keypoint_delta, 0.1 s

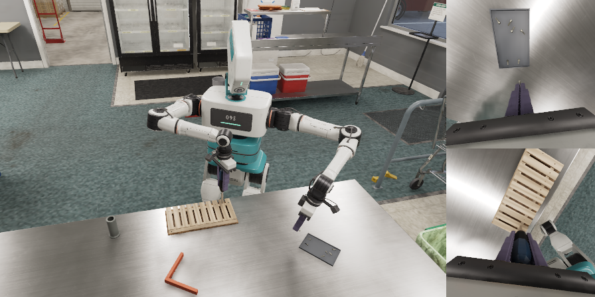R 23 897 1048, 0 100 0, -55 0 83, 30. L 341 966 868, -22 97 5, -52 -7 -85, 2. Base. Camera 1035, 2 55 83, 100 -3 0

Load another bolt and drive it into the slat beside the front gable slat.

R500504500483501525517501475 L484499510482493509484496495 B500500500
